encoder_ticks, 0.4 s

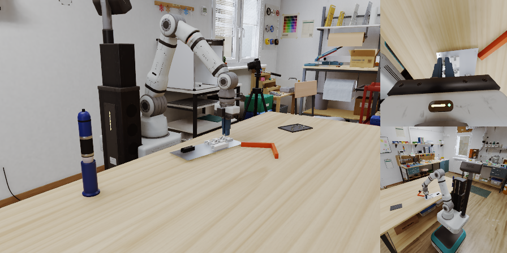R joints 87 15 120 0 46 -74, 80 -427 798, 0 1 -100, -23 -97 -1, 6. Torso joints 306. Base. Camera -979 -1077 1147, 75 61 -25, 63 -78 0
3041,2214,3412,2046,2569,1203,6,306,0,0,2048

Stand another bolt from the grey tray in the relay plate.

3041,2221,3415,2046,2559,1208,0,306,0,0,2048
